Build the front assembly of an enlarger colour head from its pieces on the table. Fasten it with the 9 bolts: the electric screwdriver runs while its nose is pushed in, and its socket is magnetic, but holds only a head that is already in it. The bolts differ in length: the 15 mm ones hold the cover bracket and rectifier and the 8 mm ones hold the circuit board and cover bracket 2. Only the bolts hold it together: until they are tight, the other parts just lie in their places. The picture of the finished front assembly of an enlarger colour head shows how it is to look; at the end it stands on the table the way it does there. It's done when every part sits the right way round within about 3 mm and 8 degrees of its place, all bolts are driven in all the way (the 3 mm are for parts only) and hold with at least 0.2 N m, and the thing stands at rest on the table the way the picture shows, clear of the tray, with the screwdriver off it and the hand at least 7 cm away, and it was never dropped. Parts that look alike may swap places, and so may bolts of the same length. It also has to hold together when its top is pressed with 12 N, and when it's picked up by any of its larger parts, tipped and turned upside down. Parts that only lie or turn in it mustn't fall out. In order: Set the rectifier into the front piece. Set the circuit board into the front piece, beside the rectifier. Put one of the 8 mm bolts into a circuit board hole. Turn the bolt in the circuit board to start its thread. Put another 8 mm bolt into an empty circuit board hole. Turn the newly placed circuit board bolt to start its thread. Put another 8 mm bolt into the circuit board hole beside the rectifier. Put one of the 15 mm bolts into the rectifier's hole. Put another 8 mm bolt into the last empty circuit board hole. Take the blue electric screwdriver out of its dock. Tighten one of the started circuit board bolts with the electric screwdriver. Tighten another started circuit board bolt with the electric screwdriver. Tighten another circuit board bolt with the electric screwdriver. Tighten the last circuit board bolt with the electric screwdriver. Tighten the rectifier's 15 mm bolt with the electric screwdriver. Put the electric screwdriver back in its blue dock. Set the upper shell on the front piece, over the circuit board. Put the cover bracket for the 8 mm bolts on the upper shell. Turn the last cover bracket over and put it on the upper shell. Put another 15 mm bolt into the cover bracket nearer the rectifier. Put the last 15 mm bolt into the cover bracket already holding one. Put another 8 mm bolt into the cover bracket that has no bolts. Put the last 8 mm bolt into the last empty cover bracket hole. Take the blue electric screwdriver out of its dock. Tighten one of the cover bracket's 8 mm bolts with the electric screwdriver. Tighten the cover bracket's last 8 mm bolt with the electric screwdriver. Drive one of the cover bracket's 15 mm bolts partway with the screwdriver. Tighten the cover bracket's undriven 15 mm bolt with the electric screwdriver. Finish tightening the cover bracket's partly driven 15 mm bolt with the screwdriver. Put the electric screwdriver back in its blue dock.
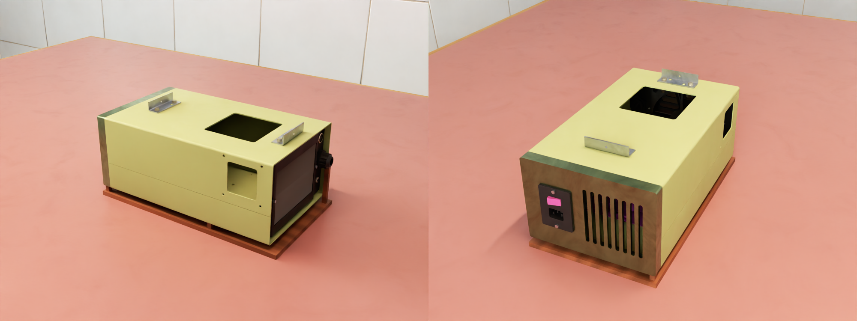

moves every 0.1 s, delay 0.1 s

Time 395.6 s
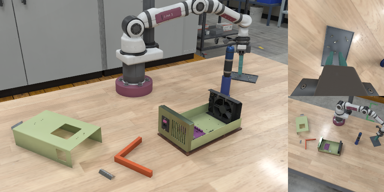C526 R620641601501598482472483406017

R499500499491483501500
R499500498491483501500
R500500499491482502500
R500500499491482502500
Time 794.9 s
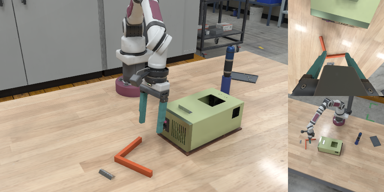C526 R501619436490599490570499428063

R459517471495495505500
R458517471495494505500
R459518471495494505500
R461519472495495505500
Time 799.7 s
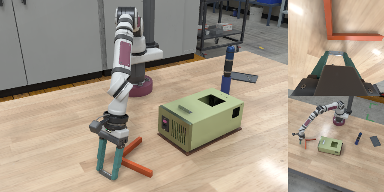C526 R474644418482596478578500437049

R500500500500500500492
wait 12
R500497500
R499491500
R496485502500504500500
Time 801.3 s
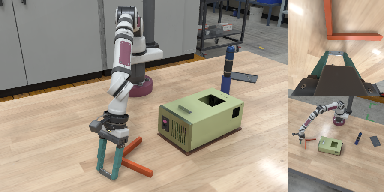C526 R473643418482596478578500437049

R492481505501509499500
R487483508501514499500
R483489510501518500500
R482496511501519500500
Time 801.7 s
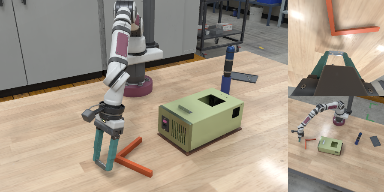C526 R469637420480596482565499424049

R482499511501519500500
R483500511501519500500
R483501511501520500500
R484501511501520500500
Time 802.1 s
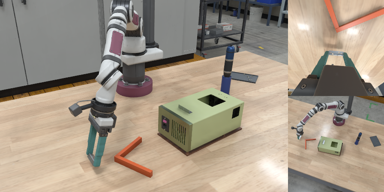C526 R461636424476596489542500409049

R484500511500519500500
R483500512500519500500
R484500512501519500500
R485500512501519501500
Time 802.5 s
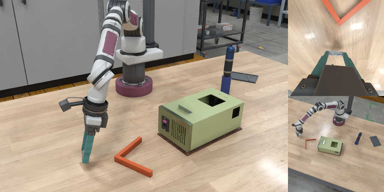C526 R455636429474597496516500401049

R485499512501519501500
R485499513500519501500
R484500513500520501500
R484500513500520501500
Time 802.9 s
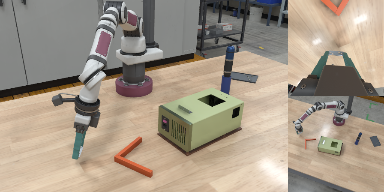C526 R448636434473596504488500401049

R485500513501519500500
R485500513501519501500
R485500513500519501500
R487505512500517501500
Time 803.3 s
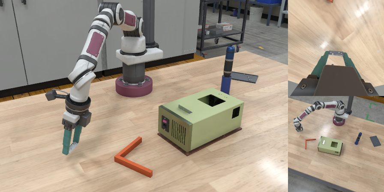C526 R442636439474596511462500408049

R490513510500514500500
R494517506500509500500
R497516503
R499513501
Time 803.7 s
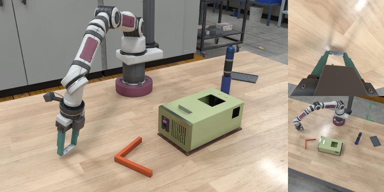C526 R439642442476596515449501414049

R500509499
R500505499
hold
R500501500
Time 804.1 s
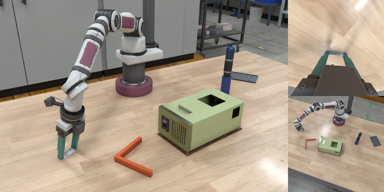C526 R439644442476596514449500414049

hold
hold
hold
R500501500501500500515
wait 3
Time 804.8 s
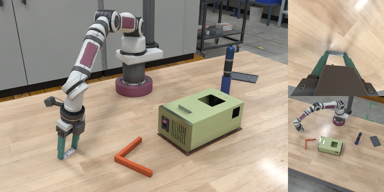C526 R439644442476596515449501414063

hold
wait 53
R499496500
R499490500499500498500
R500486500497500493500
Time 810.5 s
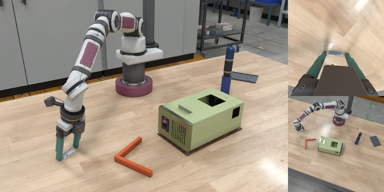C526 R439643442476596515449501414064

R501486500496500487500
R500487498493500483500
R498489496491500482500
R498492496490500482500
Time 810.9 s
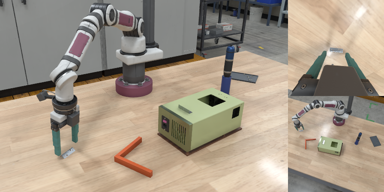C526 R439638441494600507450503414064

R498493496490500483500
R499494498490500483500
R499494499490500483500
R500494500490501482500
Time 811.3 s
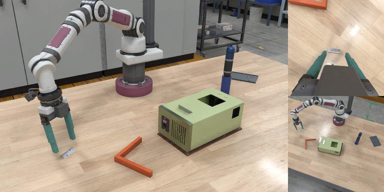C526 R438635440518598493451503413064

R501495501490501482500
R502496502490500483500
R502496503490500483500
R502497504490500482500
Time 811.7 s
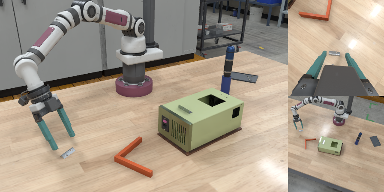C526 R439632440541589480451503413064

R502499503489501482500
R501504502489501484500
R499510502489502487500
R499514501492502491500
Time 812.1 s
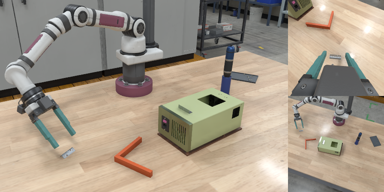C526 R439633441560573467450502413064

R499516500
R500511499
R500505500
hold
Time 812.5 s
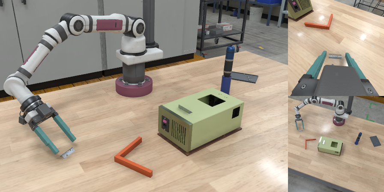C526 R439638441564567463449500414064

hold
hold
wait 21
R500502500
R500505500
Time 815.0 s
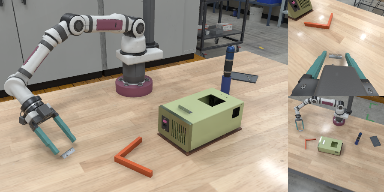C526 R439638441563568463449500414064

R500509500500499500500
R500511501
R500510501
R499508501500500500492
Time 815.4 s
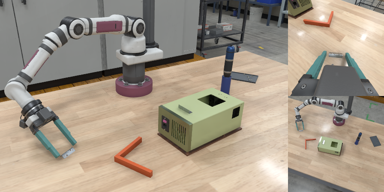C526 R439642442564568463450500413064

R499504500
hold
R500501500500500500492
hold
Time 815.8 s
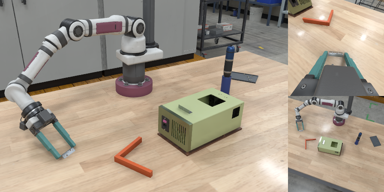C526 R438643442564567463450500413051

R501501501500500500492
hold
R501501501501500500500
hold
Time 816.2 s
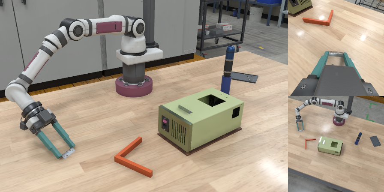C526 R439643442564567463450500414049

R501501500501500500492
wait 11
R500497500
R500491500
R501484499502498504500
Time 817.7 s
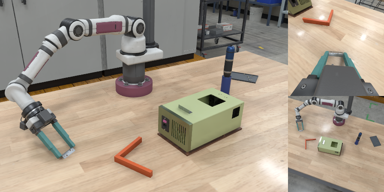C526 R439642442564568463450500414049

R503481499504496509500
R505485497506494512500
R505492496507493514500
R505497495508494516500
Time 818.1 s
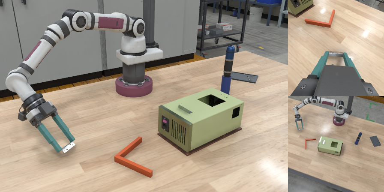C526 R440636441556577471455500411049

R505498495508495517500
R506499496508495517500
R507499496508495517500
R508500495508496517500
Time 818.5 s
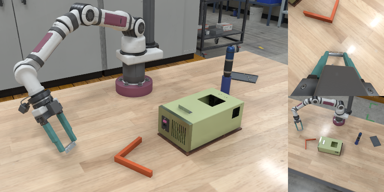C526 R442636439538591484462500407049

R509499494509497517500
R509499495509497517500
R509499496508498517500
R509500497508498517500
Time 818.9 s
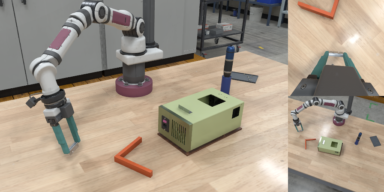C526 R446636437515599497466503406049

R510500498508498517500
R511500499508498518500
R511500500507499518500
R511500501506499518500
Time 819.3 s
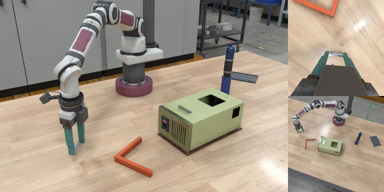C526 R450636437490599508468505405049

R511500502506498518500
R512500503506498518500
R512500504506499518500
R513499506506499518500
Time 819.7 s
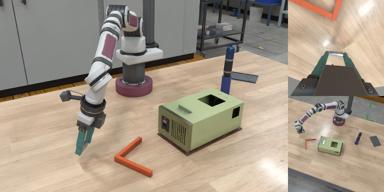C526 R454636438465593515469504405049

R513499507505498519500
R513499507505498519500
R512499507505498518500
R513499509505498518500
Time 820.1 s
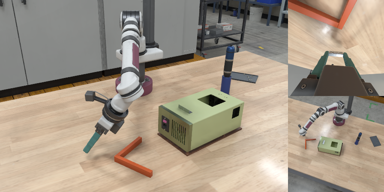C526 R459635440442579520470503405049

R513499510504497519500
R511505510503497516500
R509513508502498512500
R505517505501499507500
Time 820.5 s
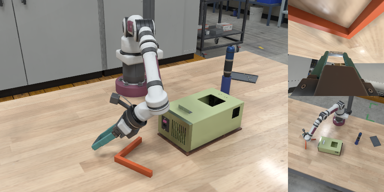C526 R464636444424562521474501404049

R502515502
R500512500
R500509499
hold
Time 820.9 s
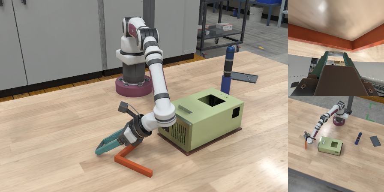C526 R465642445422558521474500403049

hold
R500501500
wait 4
R500501500500500500515
hold
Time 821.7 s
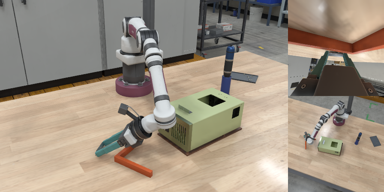C526 R465643445421558521474500403049

hold
hold
hold
hold
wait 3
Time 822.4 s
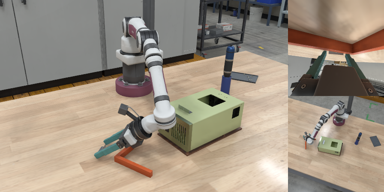C526 R465643445422558521474500403064

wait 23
R500495500500500499500
R500489500500500498500
R500485499499500493500
R499485497499501487500
R499487497497501483500
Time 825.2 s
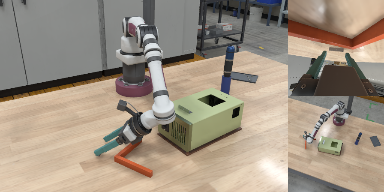C526 R465639445426564520474501403064

R500490497496501481500
R501493498495501481500
R501496498495501481500
R500497499495500481500
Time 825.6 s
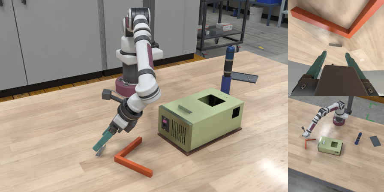C526 R465635444445582517474502404064

R500496500495500481500
R500496501495500481500
R501497502496500481500
R501498503496500481500
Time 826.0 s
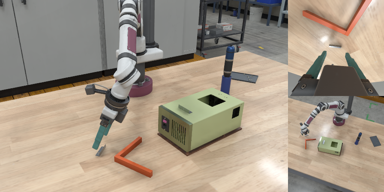C526 R465633444469594511474502403064

R502500503495500481500
R501506503494501483500
R500512502493501485500
R500515501495501491500
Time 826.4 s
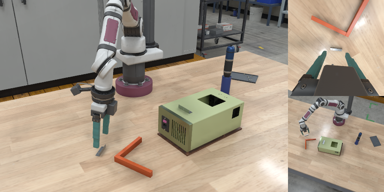C526 R466635445493600504474502403064

R500514500
R500510500500500499500
hold
hold
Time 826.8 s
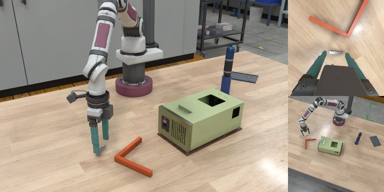C526 R466640445499600501474500403064

hold
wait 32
R500502500
R500505500
R500508500
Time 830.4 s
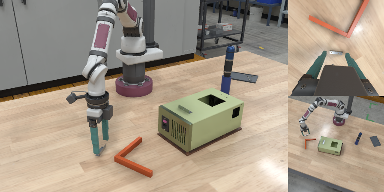C526 R466640445499600501474500403064

R500510499
R500510499
R500508500500500500492
R500504500
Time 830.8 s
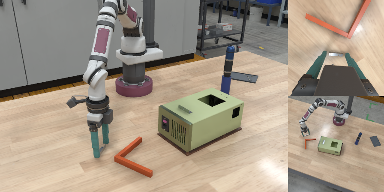C526 R466644445499600501474501403064

hold
hold
R500500500500500500492
hold
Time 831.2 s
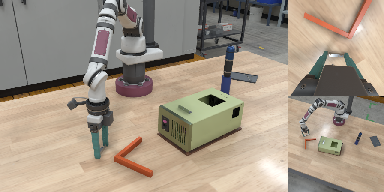C526 R466645445499600501474500403050

R500500500500500500492
hold
hold
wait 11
R500497500
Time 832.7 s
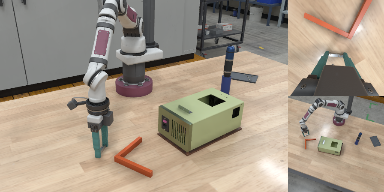C526 R466645445499600501474500403049

R500491500
R503483501500499500500
R509477502500498500500
R519474505501496500500
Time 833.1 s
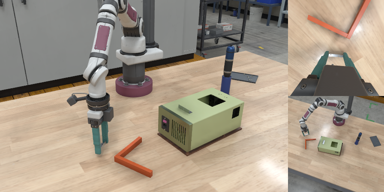C526 R468638445499600500475500403049

R530473509501493500500
R538474513502490500500
R542474516502489500500
R543474516502489500500
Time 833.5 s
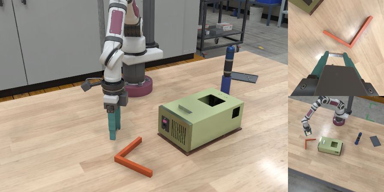C526 R482628450498600501487500401049

R544473516501489500500
R544472515501489500500
R544472516501488499500
R544474518501488499500
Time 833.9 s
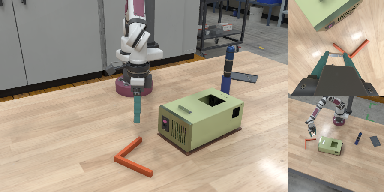C526 R499616456497600501503501400049

R545476518501489499500
R546479519501490500500
R548483521501489499500
R549489522501489499500
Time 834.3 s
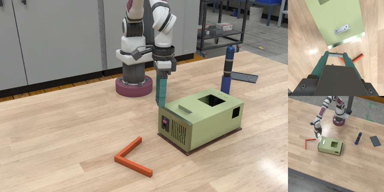C526 R518607464496600500518501402049

R549495523501489499500
R549501523501490499500
R549506522501489499500
R549508521501489499500
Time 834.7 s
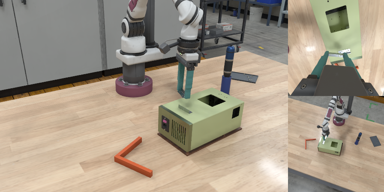C526 R537607473496600500533501406049

R549507521501488499500
R549502521500488498500
R548496522500488498500
R546491522500489498500
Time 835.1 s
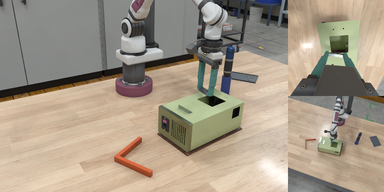C526 R557608482496600499548501412049

R542491521500489498500
R533499517500491498500
R521512511500494498500
R511519505
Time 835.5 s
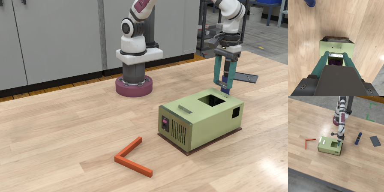C526 R570607489498600499559500419049

R505519503
R501513501
R500506500500500500500
hold
